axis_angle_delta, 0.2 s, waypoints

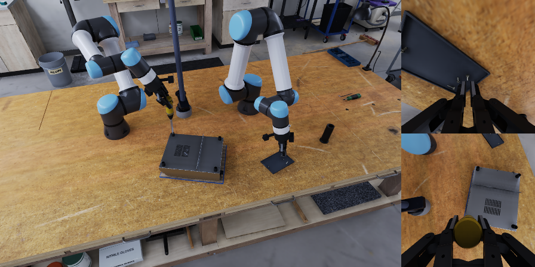R 253 -109 291, 9 47 -88, 98 -20 0, 36. L 500 430 44, 14 24 -96, -84 54 1, 8. Camera 1235 -185 999, -71 17 -69, 25 97 -2

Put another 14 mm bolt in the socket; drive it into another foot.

right position: 0.0 0.0 -0.4; gripper: 2.6
left position: 0.1 0.0 -0.6; rotation: 0.06 -0.96 -0.28 0.1; gripper: 0.9
